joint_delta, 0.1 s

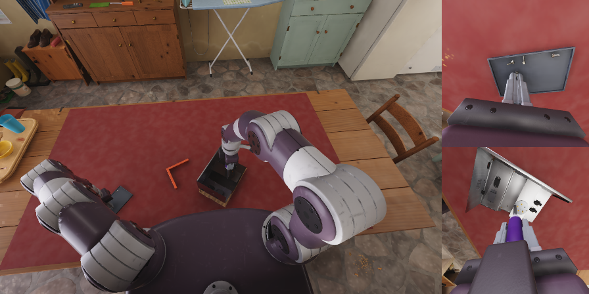R joints -15 5 86 57 0 33 -75, 394 -96 977, 0 0 -100, 100 0 0, 31. L joints 48 87 8 67 -3 22 166, 334 502 776, -6 -4 -100, 53 -85 0, 2. Torso joints 863. Base. Camera 10 -7 1725, 53 -7 -84, -13 -99 0

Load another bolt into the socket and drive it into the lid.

R500498500501498498502490 L500502499498501501499498 B500500500
